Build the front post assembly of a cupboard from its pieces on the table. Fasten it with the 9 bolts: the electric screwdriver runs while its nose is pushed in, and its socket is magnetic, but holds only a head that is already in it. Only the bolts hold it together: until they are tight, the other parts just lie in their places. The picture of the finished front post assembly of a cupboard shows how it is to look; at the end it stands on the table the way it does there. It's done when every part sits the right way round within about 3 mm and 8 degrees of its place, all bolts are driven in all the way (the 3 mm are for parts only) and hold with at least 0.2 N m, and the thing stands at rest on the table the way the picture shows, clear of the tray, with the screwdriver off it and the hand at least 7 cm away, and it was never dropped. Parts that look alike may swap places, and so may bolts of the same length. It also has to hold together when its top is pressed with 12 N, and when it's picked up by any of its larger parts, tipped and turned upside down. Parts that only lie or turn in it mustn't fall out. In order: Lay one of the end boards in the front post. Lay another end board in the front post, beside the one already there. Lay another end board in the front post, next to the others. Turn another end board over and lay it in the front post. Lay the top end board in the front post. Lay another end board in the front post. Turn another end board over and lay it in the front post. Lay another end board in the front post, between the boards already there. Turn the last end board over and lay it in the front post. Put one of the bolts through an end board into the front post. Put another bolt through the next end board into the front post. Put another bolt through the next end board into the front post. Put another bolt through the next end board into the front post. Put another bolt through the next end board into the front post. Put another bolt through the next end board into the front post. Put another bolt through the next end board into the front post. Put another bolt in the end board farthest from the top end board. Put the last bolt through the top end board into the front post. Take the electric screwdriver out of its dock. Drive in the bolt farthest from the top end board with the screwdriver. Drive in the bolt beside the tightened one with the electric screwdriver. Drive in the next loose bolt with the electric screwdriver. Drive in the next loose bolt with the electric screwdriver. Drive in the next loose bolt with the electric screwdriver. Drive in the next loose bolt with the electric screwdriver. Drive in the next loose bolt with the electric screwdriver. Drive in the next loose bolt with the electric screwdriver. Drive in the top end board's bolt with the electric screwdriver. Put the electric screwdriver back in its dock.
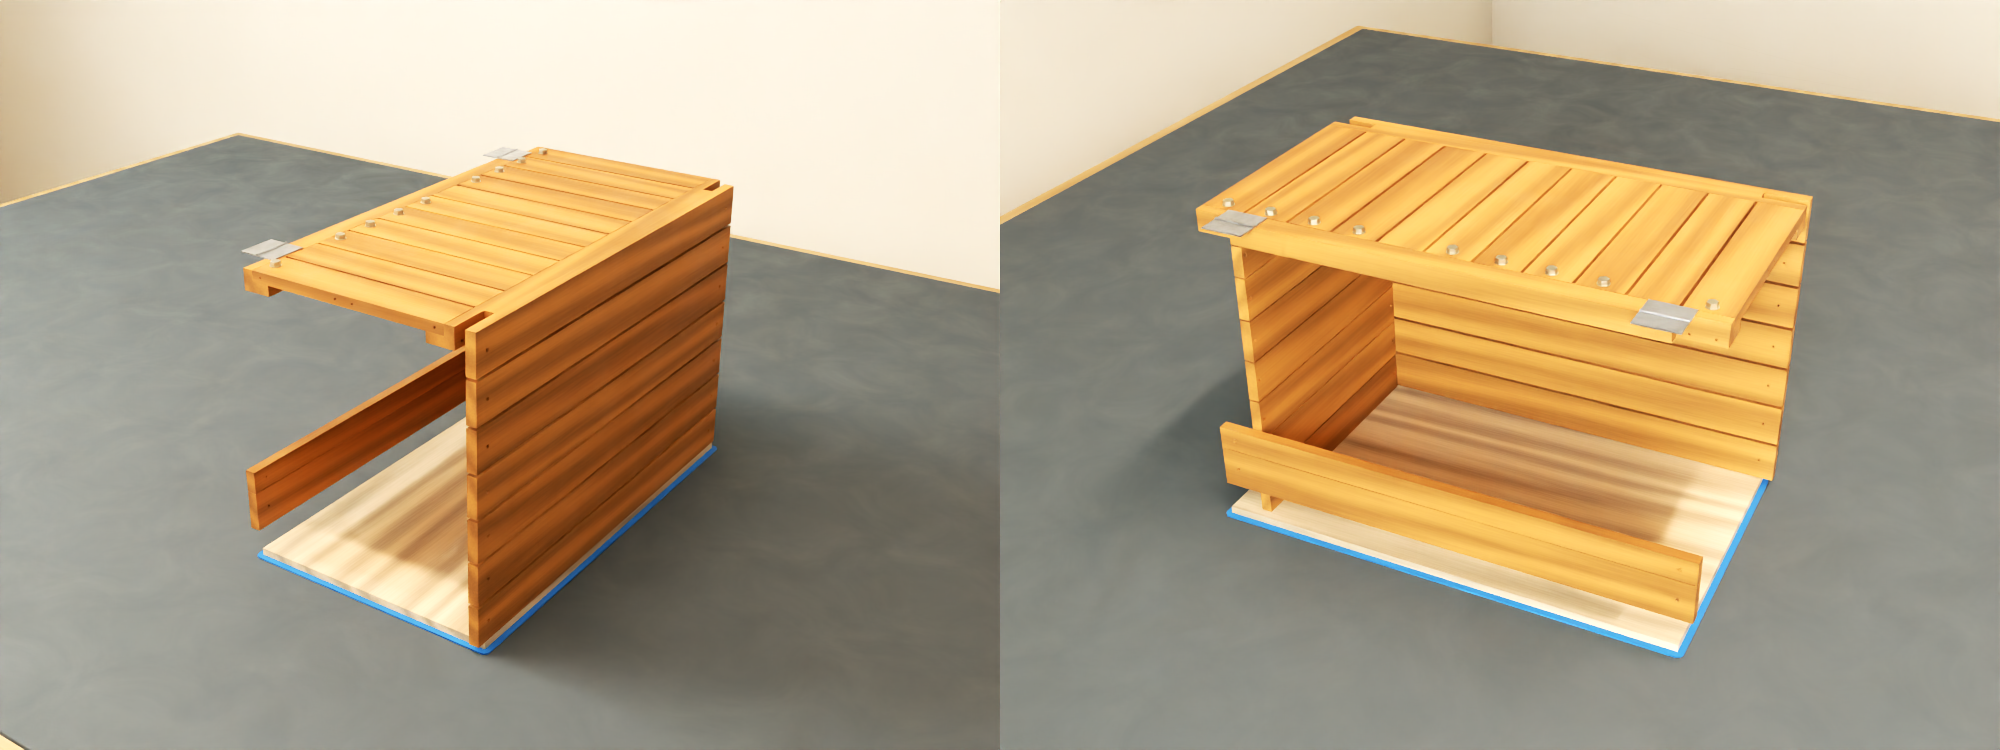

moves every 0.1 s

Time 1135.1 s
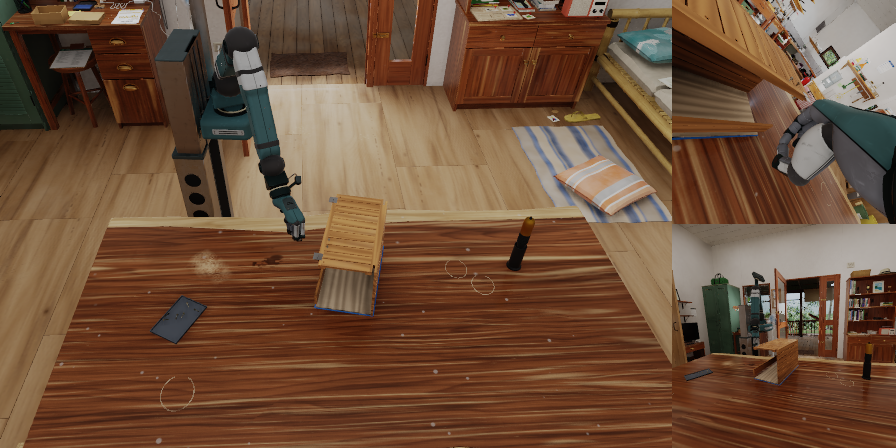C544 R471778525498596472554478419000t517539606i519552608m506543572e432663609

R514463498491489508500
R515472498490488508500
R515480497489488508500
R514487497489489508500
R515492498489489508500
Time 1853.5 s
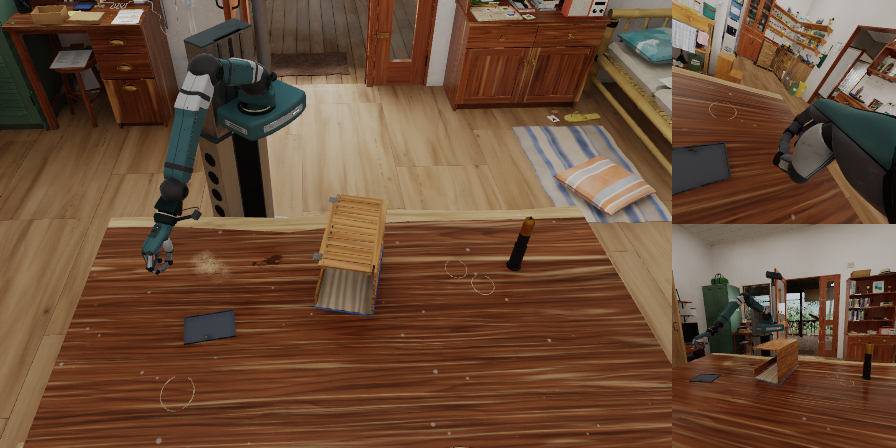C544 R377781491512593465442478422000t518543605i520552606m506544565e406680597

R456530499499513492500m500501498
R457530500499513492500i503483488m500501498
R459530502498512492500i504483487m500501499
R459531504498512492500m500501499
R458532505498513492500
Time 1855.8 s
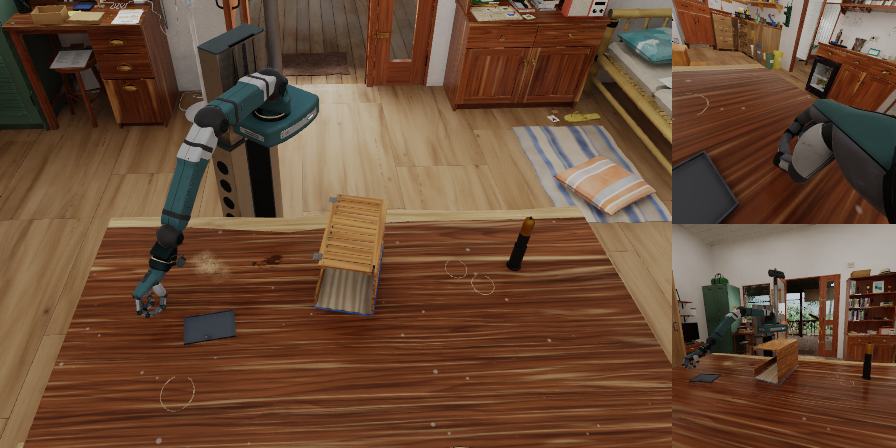C544 R377810473525586456418495443000t518543605i519552607m506545563e409712580

R516500496 B559504541
R505500500 B554504536
R495499503 B545503530
R487499505500502500500 B533503522
R479500506500503500500 B518503512
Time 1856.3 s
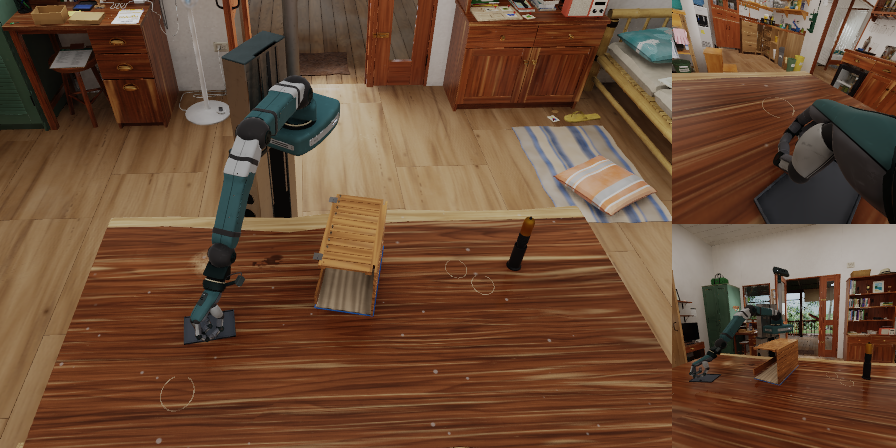C544 R417810456529587459424494435000t518543605i519552607m506545563e441712564

R474500506500504500500
R472499506500504499500
R479499505500503500500
R490500503
R496500501500501500500
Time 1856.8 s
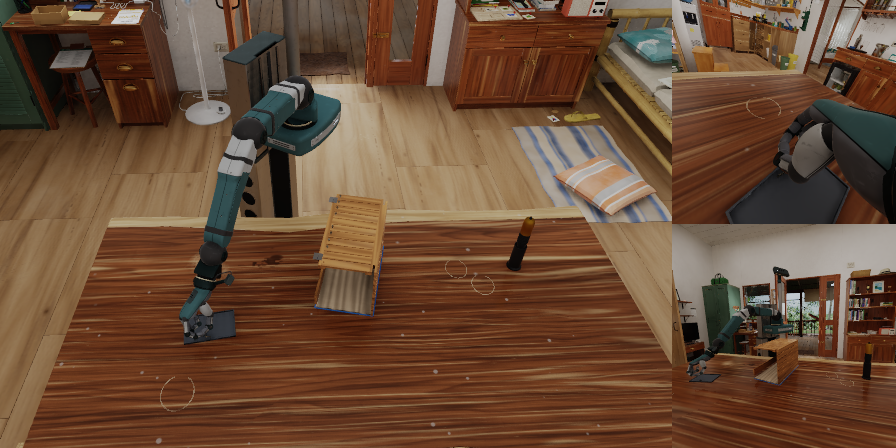C544 R408810458527587458421494439000t518543605i519552607m506545563e438712564

hold
R500500500
hold
R501500500
R501500500
R500500500 B500500500
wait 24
R501501500t503517489i503485490
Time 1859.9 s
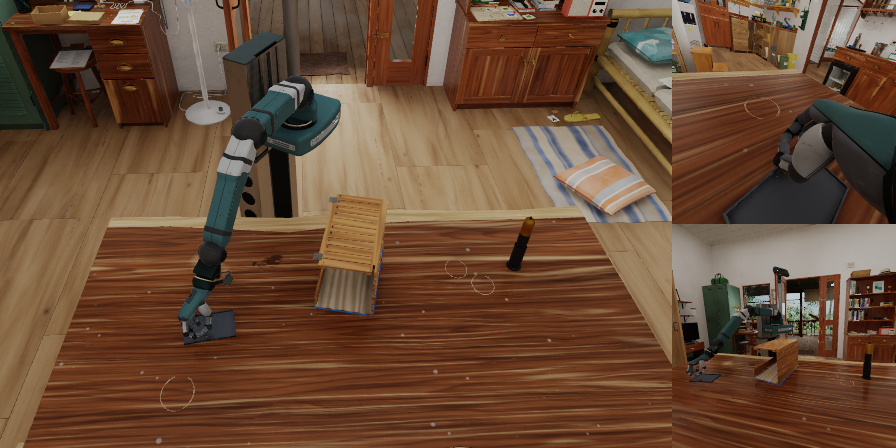C544 R407810458527587458421495439000t518543606i519552607m506545563e438712565

R503504501t502513492i502488493
R504508501500500500500t502509495i502492496
R503512500t501507496i501493497
R502512499t501506496i501495497
R501511499t501505497i501495498
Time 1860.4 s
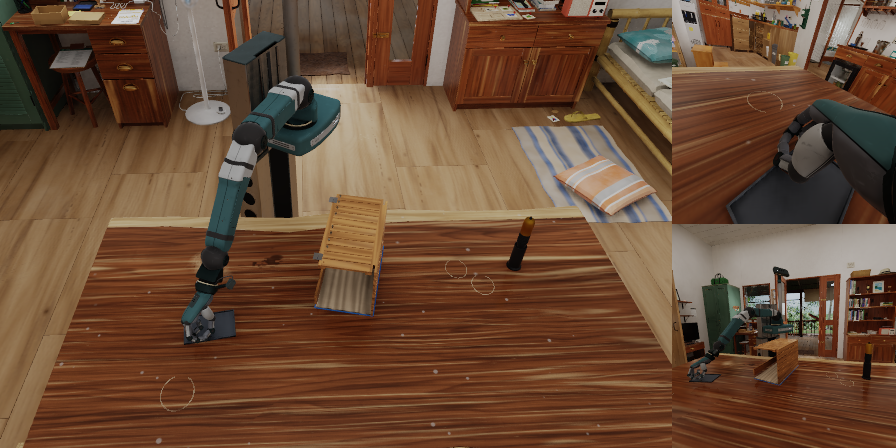C544 R409815458527586458421495439000t518542606i519552607m506545563e438716564

R500509499i501496498
R500508500t501504497
R500507502t500504498i500497498
R498503504m500500501
R498501506i500497499
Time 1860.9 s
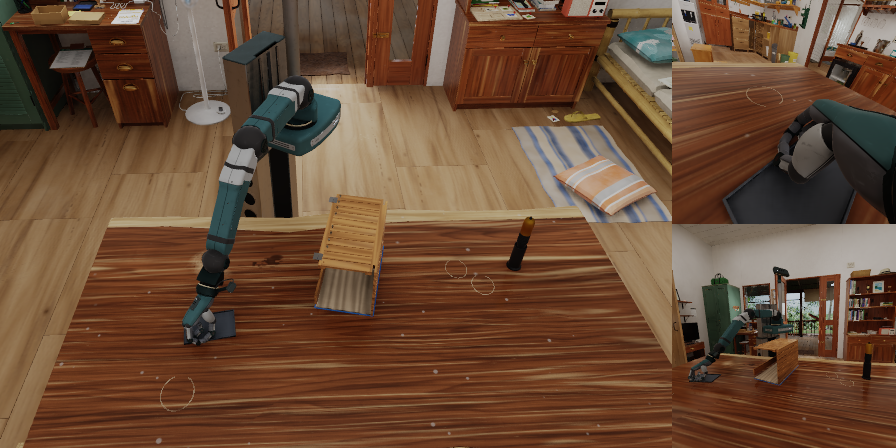C544 R408819459527586458421495439000t517542606i519553607m506545563e438719564

R498500507t501503498m500499502
R498500507500501500500
R498500506
R498500507m500500501
R498500507
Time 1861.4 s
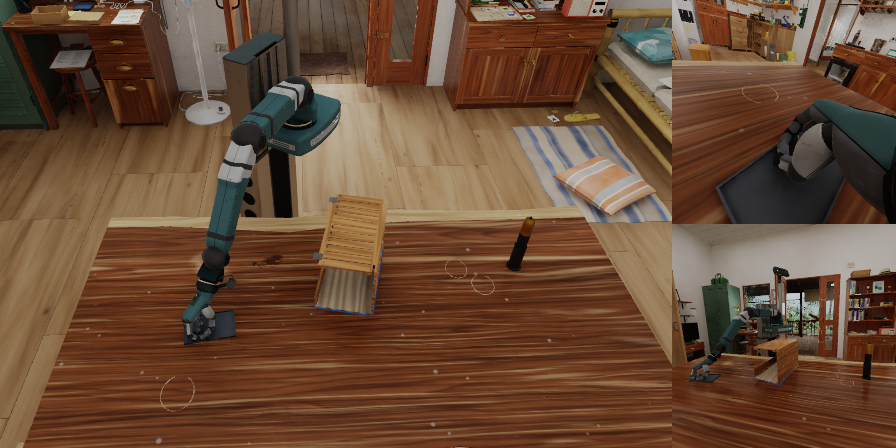C544 R407819463526587457420495440000t517542606i519552608m506544565e437716564

R498499507500501500500i500498498m500500501
R498500507
R498500506
R498500506
R498499507500501500500
